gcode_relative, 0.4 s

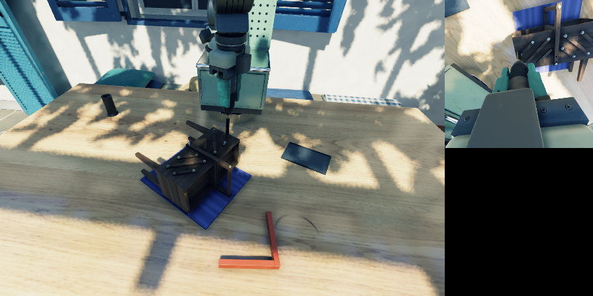R 328 15 240, 1 1 -100, 87 -49 0, 32. Camera 816 61 502, -74 -9 -66, -14 99 1

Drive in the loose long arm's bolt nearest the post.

G91 G1 X0.2 Y-2.6 Z0.3 A0.0 B0.0 C0.0 S22.4
